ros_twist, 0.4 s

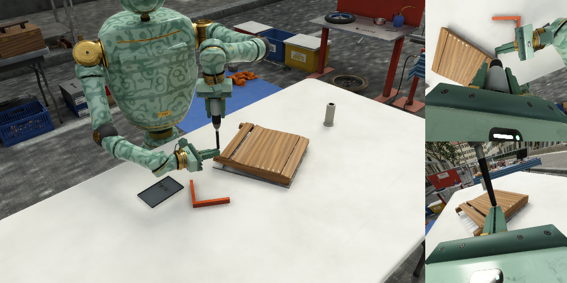R 520 82 141, 0 99 -11, 100 0 0, 2. L 521 91 299, 0 0 -100, -50 -87 0, 36. Base. Camera 1468 -292 893, -77 30 -57, 40 92 -6

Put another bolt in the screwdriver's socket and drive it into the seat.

right_twist: {linear: {x: 0.000, y: 0.000, z: 0.000}, angular: {x: 0.00, y: 0.00, z: 0.00}}
right_gripper: {position: 0.000}
left_twist: {linear: {x: 0.002, y: -0.003, z: -0.012}, angular: {x: 0.00, y: 0.00, z: 0.00}}
left_gripper: {position: 0.026}
cmd_vel: {linear: {x: 0.000, y: 0.000}, angular: {z: 0.000}}
